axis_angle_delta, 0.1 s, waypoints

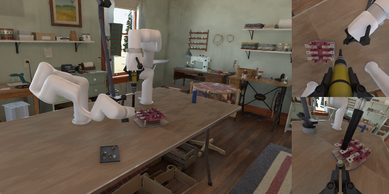R 409 -194 884, -41 84 -36, 82 51 25, 5. L 380 -141 1101, -1 1 -100, -38 -93 -1, 35. Camera 1310 -1024 1345, -66 70 -28, 72 69 3

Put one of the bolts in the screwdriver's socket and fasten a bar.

right position: -1.6 3.3 -0.8; rotation: 0.45 0.86 -0.23 4.2; gripper: 0.0
left position: 0.0 0.0 0.1; gripper: 2.0
